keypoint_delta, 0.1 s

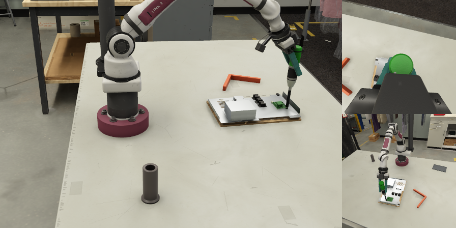R 437 574 1431, 48 87 12, 24 0 -97, 33. Camera 1496, 1 47 89, 100 -2 0

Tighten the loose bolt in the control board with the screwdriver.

R500500500501500491497500510
